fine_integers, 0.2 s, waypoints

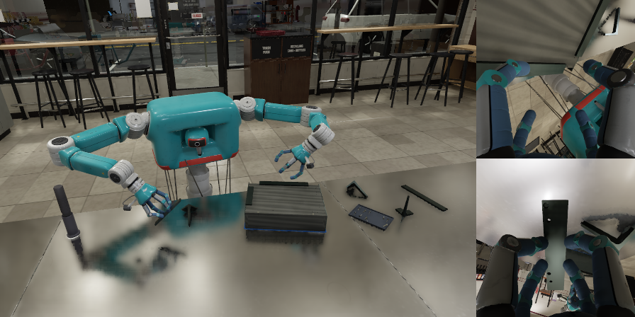R 471 -232 107, 34 58 -74, -64 72 27, 31, tips 0 -21 121, 23 0 122, 0 23 122, -23 0 122. L 445 285 164, -31 -59 -74, 67 -69 27, 85, tips 0 51 123, 48 0 123, 0 -48 123, -48 0 124. Base. Camera 1459 -293 793, -84 31 -45, 35 93 -3
47103,-23249,10732,-7760,23983,6455,3097,0,-2129,12122,2291,0,12173,0,2308,12182,-2349,0,12166,44504,28476,16395,24045,8459,-7166,8521,0,5058,12348,4805,0,12348,0,-4803,12342,-4847,0,12373,0,0,0

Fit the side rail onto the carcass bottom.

46893,-20951,11011,-8584,23163,6408,1616,0,-1148,11714,519,0,11351,0,454,11327,-567,0,11343,44553,28424,16645,23364,9884,-8116,9112,0,5255,12309,5205,0,12341,0,-5321,12318,-5346,0,12351,-1,0,-2
